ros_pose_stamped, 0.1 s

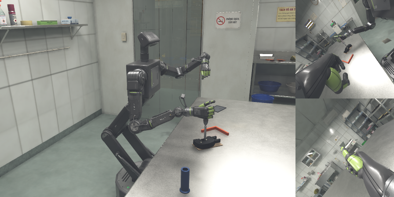R 556 -194 238, 71 70 5, 69 -71 10, 0, tips 66 95 80, 22 40 71, 5 39 71, -12 37 70, -28 42 71. L 403 303 286, 4 -21 -98, -17 96 -21, 4, tips 18 -33 106, 18 -61 108, 7 -44 74, -10 -41 66, -21 -39 60. Base. Camera 695 -1679 749, -35 89 -30, 93 36 -2
right_pose: {position: {x: 0.5555, y: -0.1944, z: 0.2381}, orientation: {x: -0.624, y: -0.294, z: -0.684, w: 0.239}}
right_gripper: {position: 0.0000}
right_thumb: {thumb_x: 0.0656, thumb_y: 0.0945, thumb_z: 0.0799}
right_index: {index_x: 0.0217, index_y: 0.0399, index_z: 0.0712}
right_middle: {middle_x: 0.0047, middle_y: 0.0389, middle_z: 0.0710}
right_ring: {ring_x: -0.0117, ring_y: 0.0371, ring_z: 0.0699}
right_little: {little_x: -0.0281, little_y: 0.0416, little_z: 0.0713}
left_pose: {position: {x: 0.4027, y: 0.3035, z: 0.2864}, orientation: {x: -0.086, y: 0.990, z: -0.107, w: 0.009}}
left_gripper: {position: 0.0037}
left_thumb: {thumb_x: 0.0175, thumb_y: -0.0335, thumb_z: 0.1060}
left_index: {index_x: 0.0181, index_y: -0.0606, index_z: 0.1075}
left_middle: {middle_x: 0.0066, middle_y: -0.0438, middle_z: 0.0742}
left_ring: {ring_x: -0.0102, ring_y: -0.0405, ring_z: 0.0665}
left_little: {little_x: -0.0210, little_y: -0.0390, little_z: 0.0598}
base: {forward: 0.0000, left: 0.0000, turn_left: 0.000}

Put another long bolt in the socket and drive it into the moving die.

right_pose: {position: {x: 0.5560, y: -0.1947, z: 0.2291}, orientation: {x: -0.623, y: -0.290, z: -0.685, w: 0.242}}
right_thumb: {thumb_x: 0.0640, thumb_y: 0.0954, thumb_z: 0.0799}
right_index: {index_x: 0.0225, index_y: 0.0415, index_z: 0.0666}
right_middle: {middle_x: 0.0047, middle_y: 0.0405, middle_z: 0.0656}
right_ring: {ring_x: -0.0121, ring_y: 0.0386, ring_z: 0.0653}
right_little: {little_x: -0.0282, little_y: 0.0417, little_z: 0.0695}
left_pose: {position: {x: 0.4031, y: 0.3033, z: 0.2863}, orientation: {x: -0.086, y: 0.990, z: -0.107, w: 0.009}}
left_gripper: {position: 0.0035}
left_thumb: {thumb_x: 0.0175, thumb_y: -0.0343, thumb_z: 0.1060}
left_index: {index_x: 0.0188, index_y: -0.0603, index_z: 0.1076}
left_middle: {middle_x: 0.0065, middle_y: -0.0439, middle_z: 0.0744}
left_ring: {ring_x: -0.0103, ring_y: -0.0406, ring_z: 0.0665}
left_little: {little_x: -0.0208, little_y: -0.0389, little_z: 0.0597}
